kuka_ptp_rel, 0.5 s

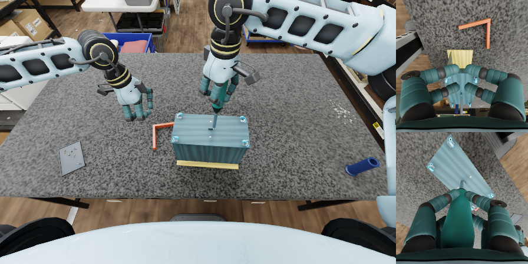R joints 101 27 -85 100 -80 97 119, 440 -53 1111, 2 0 -100, -70 71 -1, 7, tips 22 -11 128, 19 12 129, -19 4 126, -19 -8 127. L joints 104 54 -107 109 -76 73 47, 455 173 1019, -1 -21 -98, 100 -7 0, 8, tips 19 12 109, 19 -12 109, -19 -12 110, -19 12 110. Torso joints 749. Base. Head 0 58. Camera 123 1 1435, 53 0 -85, 0 -100 0

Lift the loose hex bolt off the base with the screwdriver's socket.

R: PTP_REL {A1 0.11, A2 0.08, A3 0.12, A4 0.11, A5 0.14, A6 0.14, A7 0.06}
R: GRIP(0.0)
